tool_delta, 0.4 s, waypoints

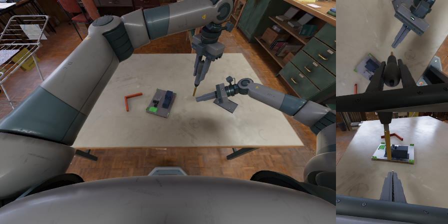R 193 563 466, -86 51 8, 19 17 97, 2. L 155 372 463, 0 100 0, 57 0 -82, 34. Base. Head -1 56. Camera 650, 0 84 55, 100 0 0

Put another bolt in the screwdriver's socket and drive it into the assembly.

R513493517499513477498 L500499508500500500490 B500500500 E499500
